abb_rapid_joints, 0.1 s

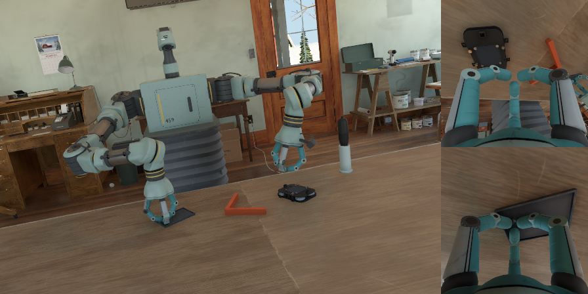R joints 68 26 -78 97 -148 116 136, 494 -106 762, 0 -1 -100, 29 96 -1, 11, tips 0 -13 132, 12 6 132, -12 7 132. L joints 87 55 -90 90 -107 97 -30, 515 302 862, -4 -27 -96, 84 -54 12, 13, tips 0 14 132, 13 -7 133, -12 -7 132. Torso joints 287. Base. Camera 1581 8 1247, -97 9 -24, 13 98 -15
T_ROB_R: MoveAbsJ [67.9,26.2,-77.6,96.6,-148.2,115.8,135.5], vmax, fine, tool0;
T_ROB_R: g_MoveTo 11.3;
T_ROB_R: Set_thumb [0.0,-13.4,131.9];
T_ROB_R: Set_index [11.8,6.5,132.3];
T_ROB_R: Set_middle [-12.2,7.0,132.2];
T_ROB_L: MoveAbsJ [87.5,54.9,-89.7,89.7,-107.0,97.2,-29.5], vmax, fine, tool0;
T_ROB_L: g_MoveTo 12.6;
T_ROB_L: Set_thumb [0.0,13.8,132.2];
T_ROB_L: Set_index [12.6,-7.1,132.8];
T_ROB_L: Set_middle [-12.5,-7.4,132.5];
Set_torso [287.3];
Set_base [0.0,0.0,0.0];

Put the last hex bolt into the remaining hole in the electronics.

T_ROB_R: MoveAbsJ [67.7,26.3,-77.6,96.5,-148.2,115.5,135.5], vmax, fine, tool0;
T_ROB_R: g_MoveTo 11.9;
T_ROB_R: Set_thumb [0.0,-13.8,132.5];
T_ROB_R: Set_index [11.5,6.7,132.3];
T_ROB_R: Set_middle [-12.4,7.1,132.2];
T_ROB_L: MoveAbsJ [86.5,55.6,-86.3,86.4,-101.3,99.9,-17.8], vmax, fine, tool0;
T_ROB_L: g_MoveTo 12.7;
T_ROB_L: Set_thumb [0.0,14.0,132.3];
T_ROB_L: Set_index [12.8,-7.4,133.0];
T_ROB_L: Set_middle [-12.6,-7.5,132.4];
Set_base [0.1,0.0,0.0];
